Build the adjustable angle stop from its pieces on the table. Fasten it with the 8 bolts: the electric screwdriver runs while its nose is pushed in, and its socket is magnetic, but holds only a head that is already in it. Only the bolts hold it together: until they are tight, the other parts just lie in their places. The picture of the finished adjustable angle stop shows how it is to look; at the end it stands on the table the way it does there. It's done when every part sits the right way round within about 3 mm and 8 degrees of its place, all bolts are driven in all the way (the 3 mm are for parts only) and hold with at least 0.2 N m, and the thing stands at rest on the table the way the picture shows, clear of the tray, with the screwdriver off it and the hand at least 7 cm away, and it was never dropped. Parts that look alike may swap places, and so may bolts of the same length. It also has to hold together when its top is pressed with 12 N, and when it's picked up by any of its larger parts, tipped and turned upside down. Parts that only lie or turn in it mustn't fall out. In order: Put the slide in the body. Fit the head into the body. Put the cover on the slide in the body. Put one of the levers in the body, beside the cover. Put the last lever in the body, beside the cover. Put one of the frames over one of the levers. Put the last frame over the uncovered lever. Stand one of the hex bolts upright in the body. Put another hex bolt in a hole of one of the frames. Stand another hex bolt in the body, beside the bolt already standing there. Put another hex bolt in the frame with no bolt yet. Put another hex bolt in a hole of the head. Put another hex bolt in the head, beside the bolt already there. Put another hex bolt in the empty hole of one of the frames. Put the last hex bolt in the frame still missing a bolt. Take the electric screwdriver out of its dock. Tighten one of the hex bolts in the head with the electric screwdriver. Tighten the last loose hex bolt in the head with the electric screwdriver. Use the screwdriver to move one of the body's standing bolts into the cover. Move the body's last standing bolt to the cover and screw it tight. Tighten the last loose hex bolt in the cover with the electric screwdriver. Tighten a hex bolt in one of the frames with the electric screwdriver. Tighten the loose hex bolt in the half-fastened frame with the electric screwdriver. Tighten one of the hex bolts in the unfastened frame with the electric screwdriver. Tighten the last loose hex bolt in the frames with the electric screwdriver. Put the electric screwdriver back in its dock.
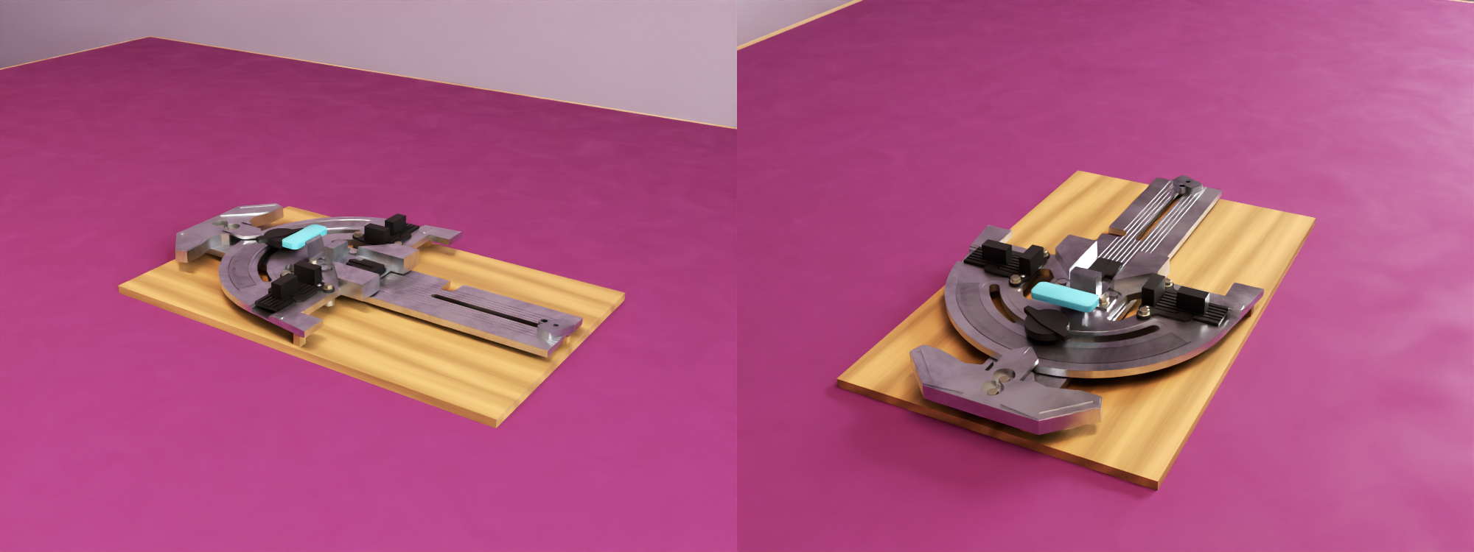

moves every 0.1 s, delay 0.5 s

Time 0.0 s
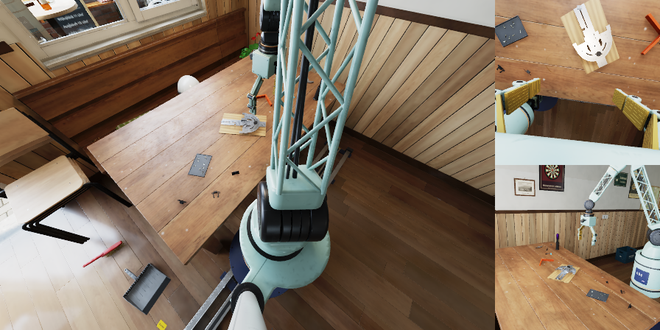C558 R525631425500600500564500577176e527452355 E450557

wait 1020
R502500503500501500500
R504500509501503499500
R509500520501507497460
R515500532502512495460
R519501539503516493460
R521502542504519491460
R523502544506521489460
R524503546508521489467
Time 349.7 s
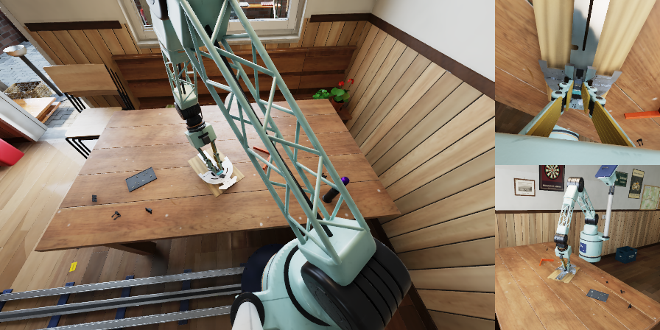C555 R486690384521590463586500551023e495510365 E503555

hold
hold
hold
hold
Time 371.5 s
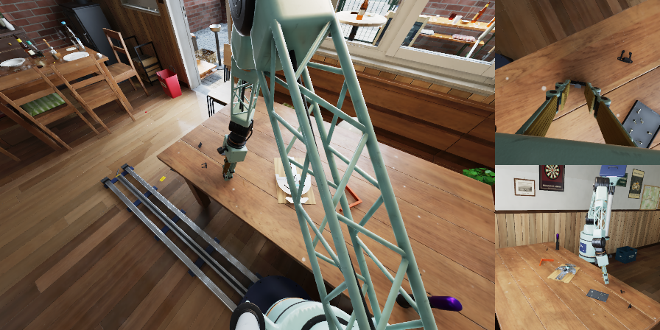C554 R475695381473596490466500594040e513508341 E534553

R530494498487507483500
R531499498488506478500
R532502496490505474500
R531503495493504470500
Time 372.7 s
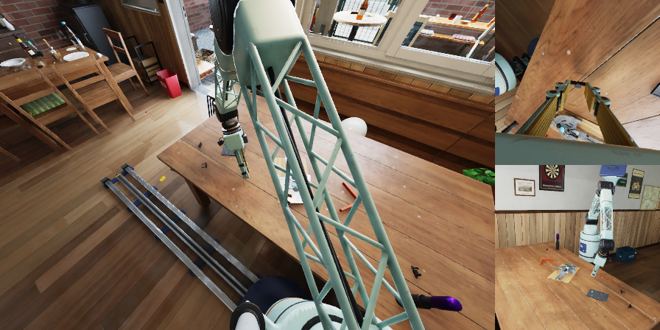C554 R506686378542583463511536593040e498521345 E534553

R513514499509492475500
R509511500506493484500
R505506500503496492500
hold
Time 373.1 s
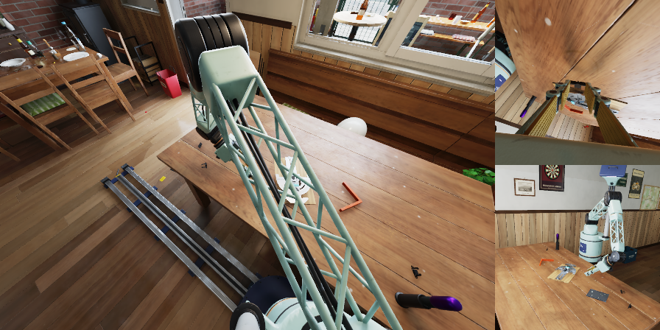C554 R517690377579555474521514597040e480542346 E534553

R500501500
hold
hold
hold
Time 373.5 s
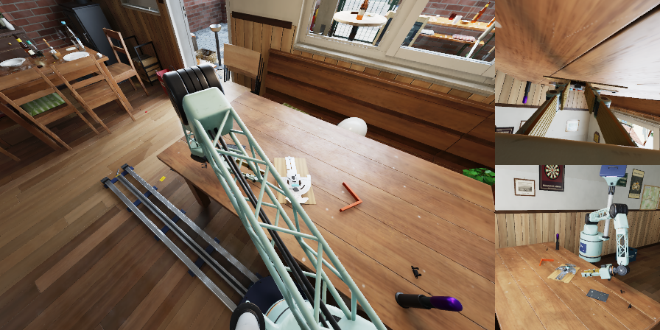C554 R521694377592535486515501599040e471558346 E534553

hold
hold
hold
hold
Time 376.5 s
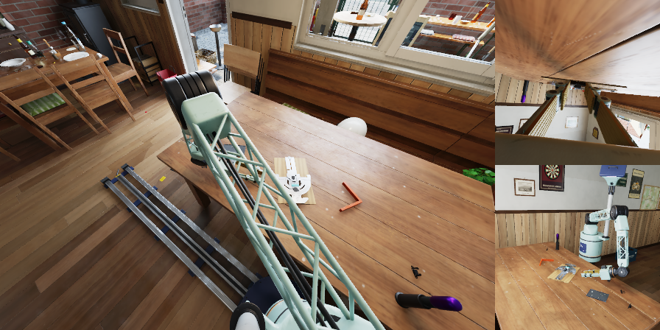C554 R521696377593535486515500599040e470560346 E534553

R500501500500500501500
hold
hold
hold
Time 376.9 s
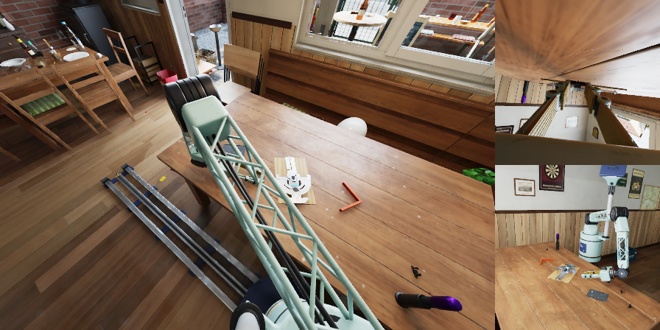C554 R521697377593534486515500599040e470562347 E534553

hold
hold
hold
hold
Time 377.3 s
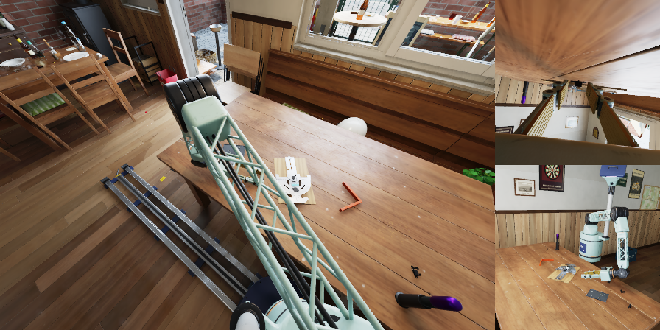C554 R521698377593535486515500599051e470561346 E534553

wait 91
R498498501
R494493501
R491489501502502502500
R490487501504505505491
R494487501507511510500
R499487500511517515500
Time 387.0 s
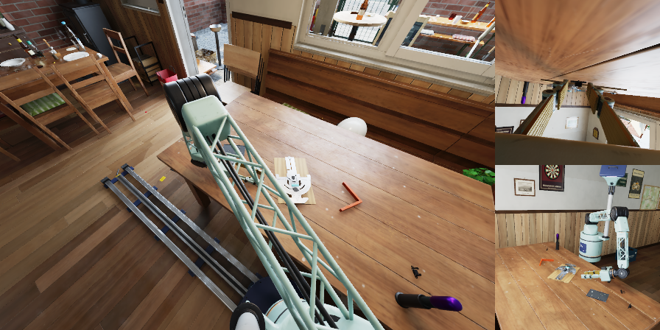C554 R521697377593535486515500599051e470561346 E534553

R504489501513522518500
R504490501513524519500
R506492501513526518500
R507492500513527517500
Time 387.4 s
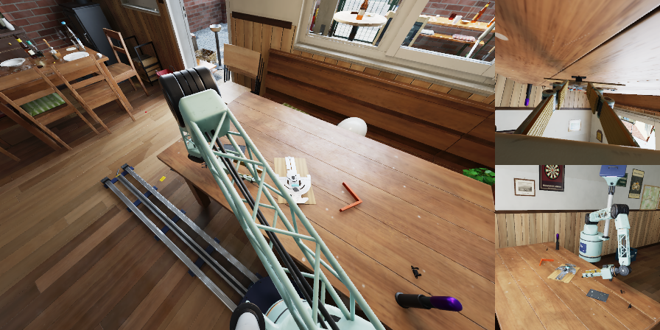C554 R517692378589542482522495597041e472553345 E534553

R508494502512527516500
R507495503512528515500
R507496503512529514500
R508497502511529513500
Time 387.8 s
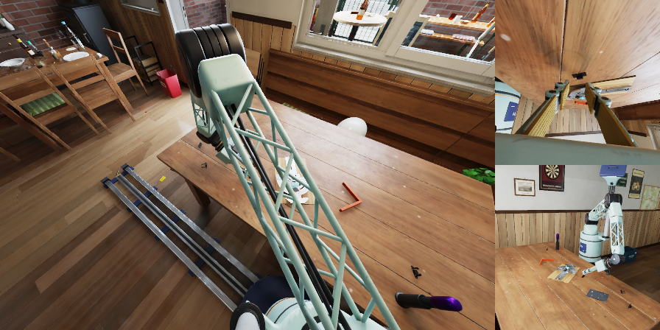C554 R518688378567567467555486582042e490533347 E534553

R508498502510530511500
R508500503510530510500
R508502503509529509500
R508503503508527508500
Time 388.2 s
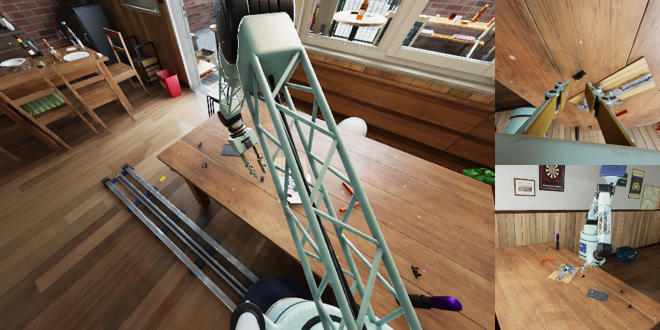C554 R522686379533586461588487546042e511518348 E534553

R506504502506522506500
R504503501503515504500
R502502501502508502500
hold
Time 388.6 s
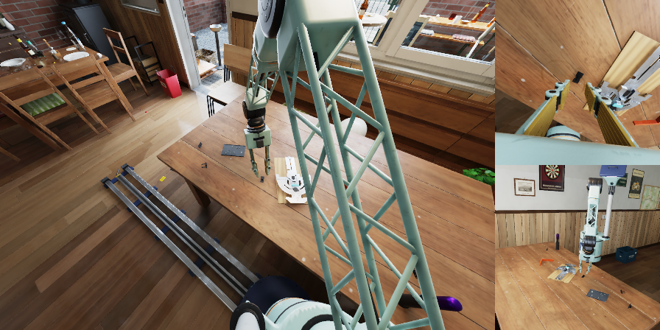C554 R524686380509593465599494509042e529509346 E534553

R500500499
hold
hold
hold
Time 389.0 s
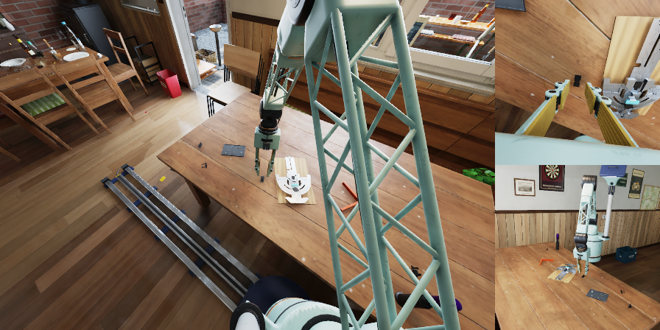C554 R526688381496595470599500485042e538506346 E534553

hold
hold
hold
hold
hold
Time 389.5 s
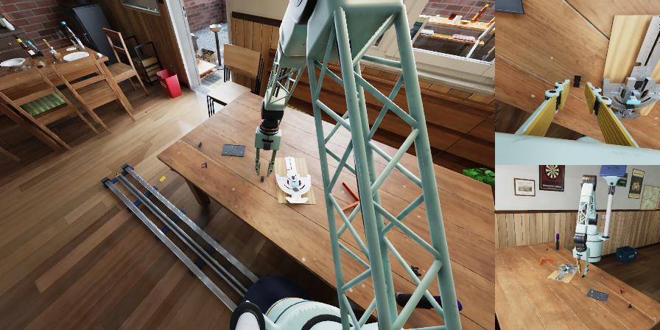C554 R526688381496595470599500485042e538506346 E534553

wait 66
R500501500500500500473
R500505499
R499510498
R498513498
R498514498500501500500
R499512497
R500509497
R500505499
R500502500500500500485
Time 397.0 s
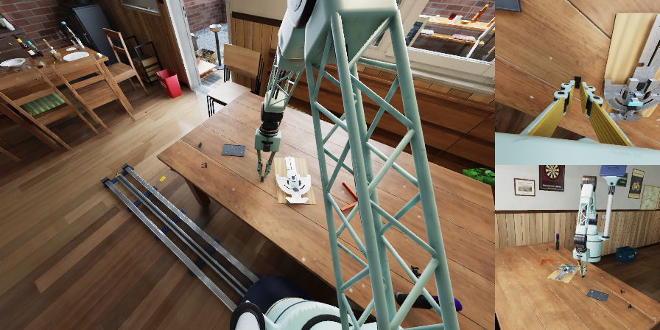C554 R526691380496595470599500485015e537508347 E534553

hold
hold
hold
hold
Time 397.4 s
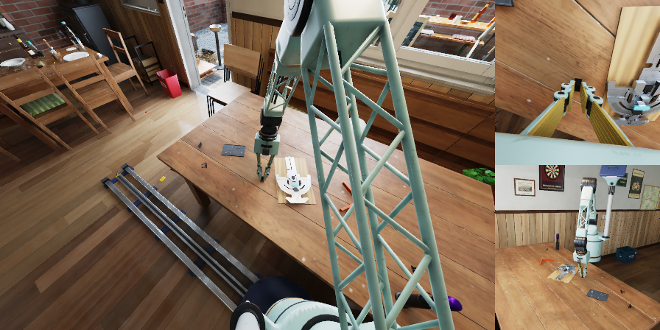C554 R525696379495595470599500484015e537511349 E534553

hold
hold
hold
hold
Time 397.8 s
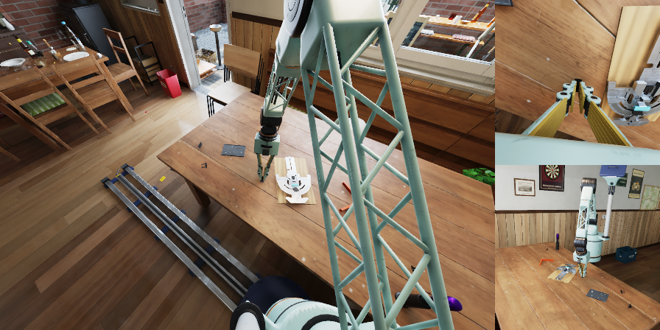C554 R525696379495595470599500484006e537511349 E534553

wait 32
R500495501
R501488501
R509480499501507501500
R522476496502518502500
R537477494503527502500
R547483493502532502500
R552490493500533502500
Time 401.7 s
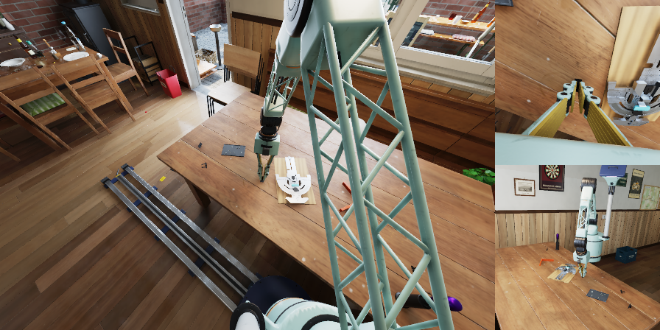C554 R526694379495595470599500484006e537509348 E534553

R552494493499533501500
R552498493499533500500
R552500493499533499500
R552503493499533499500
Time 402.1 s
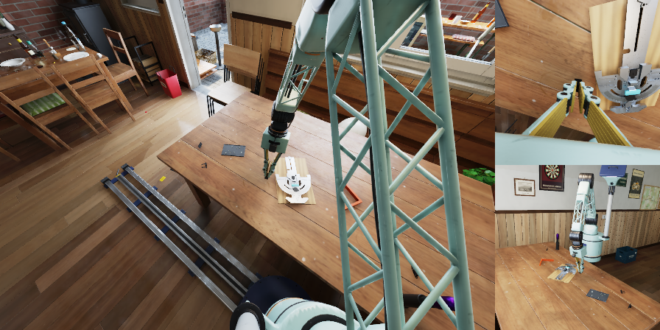C554 R540684377484596478586503449007e554498341 E534553

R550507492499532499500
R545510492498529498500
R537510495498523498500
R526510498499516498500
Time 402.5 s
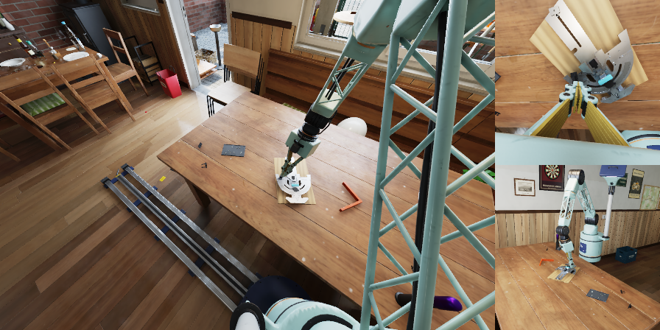C554 R560683375474596487555504417000e577494336 E534553

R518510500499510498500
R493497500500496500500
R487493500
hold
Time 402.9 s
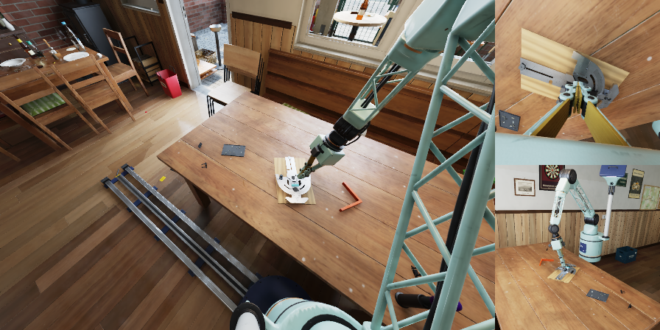C554 R581686372470595498512502401000e595495333 E534553

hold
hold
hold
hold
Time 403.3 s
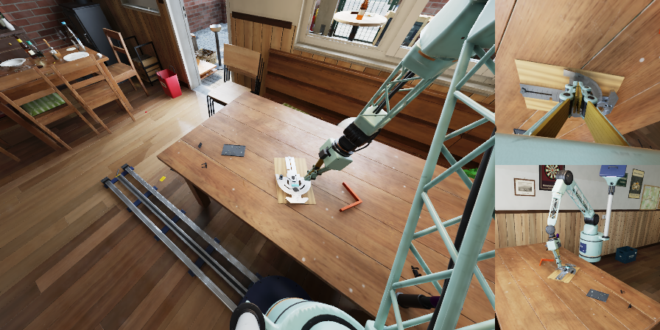C554 R584687372469595500506501400000e596495333 E534553

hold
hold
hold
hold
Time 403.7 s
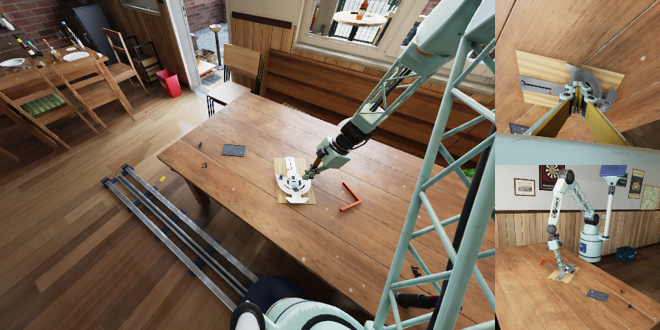C554 R584687372470595499506501400000e596495333 E534553

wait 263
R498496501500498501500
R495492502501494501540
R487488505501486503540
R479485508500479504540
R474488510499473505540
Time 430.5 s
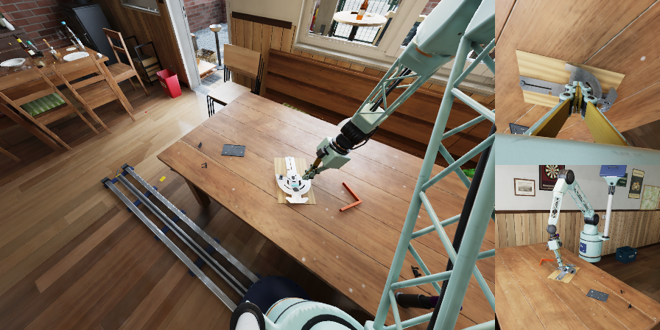C554 R584687372470595499506501400000e596495333 E534553

R471491510498470505536
R472496511497469505500
R473498511496469505500
R474502511495469505500
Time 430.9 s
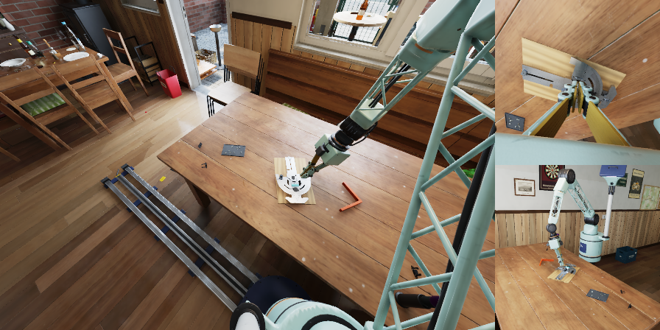C554 R578682374467594494526503403017e592494332 E534553

R474506510494469504500
R476510509494471503500
R479513509494474502500
R484513507495481501500
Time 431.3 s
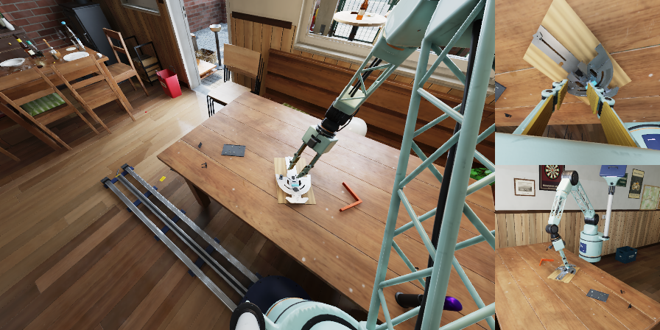C554 R565679379469591473570502429053e581499340 E534553

R489512505496488500500
R495508502498494500500
hold
hold
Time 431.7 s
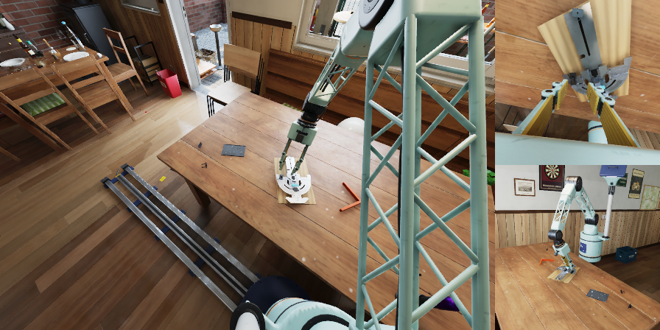C554 R555683383481587454593501464053e567512351 E534553

hold
hold
hold
hold
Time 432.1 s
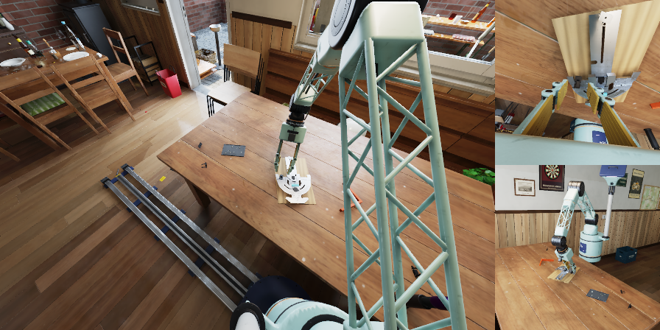C554 R553685384486585450596499471053e562519355 E534553

hold
hold
hold
hold
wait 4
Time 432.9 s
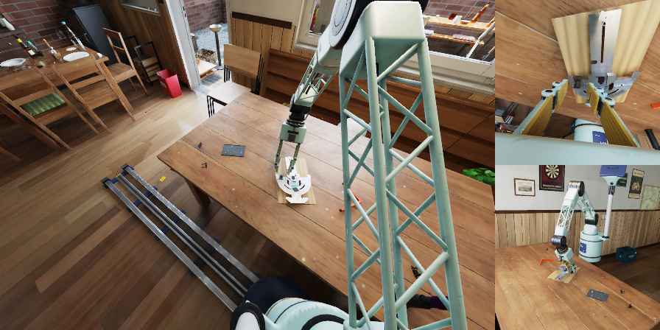C554 R553685384485586451596500471053e562518355 E534553

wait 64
R500502499500500500462
R499506498
R499510496
R499511495
R499510496
R499507498
R500504499
hold
R500500500501500500485
